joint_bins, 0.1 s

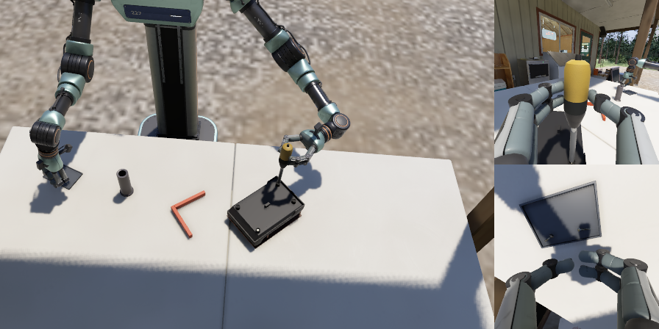R joints 35 5 63 -3 -93 -59, 617 -314 806, 8 -14 -99, 56 82 -7, 5, tips 0 -12 129, 12 11 131, -12 10 130. L joints 22 46 44 138 -83 -12, 580 468 998, 64 -77 6, -77 -64 1, 30, tips 0 23 144, 12 -24 146, -12 -24 146. Torso joints 718. Base. Camera 1479 285 2164, -59 4 -81, -3 100 7

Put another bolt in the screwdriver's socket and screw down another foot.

128 128 128 128 128 128 10 128 128 128 128 128 128 128 128 128 127 129 130 129 129 129 31 128 128 128 128 128 128 128 128 128 128 128 128 128
